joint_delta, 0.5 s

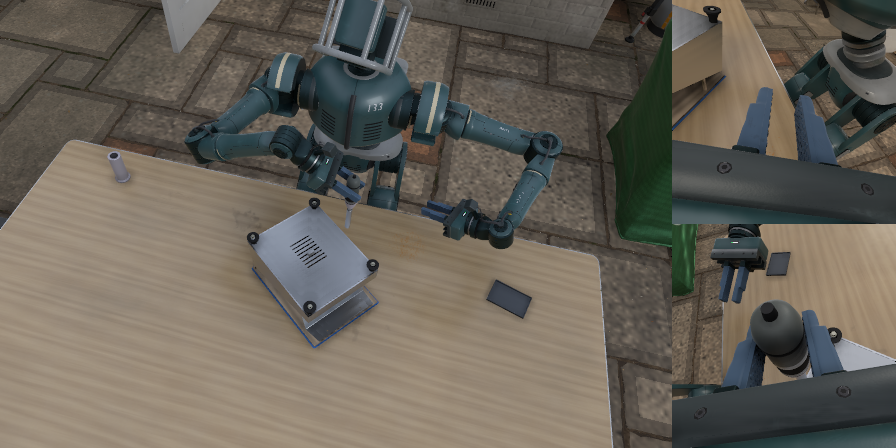R joints 87 26 -58 103 -75 63 -11, 413 73 368, 2 85 -53, 100 -2 0, 32. L joints 61 86 -71 107 -20 89 79, 294 265 215, -37 -89 -27, -92 40 -4, 22. Torso joints 315. Base. Camera 1210 154 1332, -58 -9 -81, -23 97 6

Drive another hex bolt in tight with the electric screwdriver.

R530359431329394435541468 L500500500501500499499500
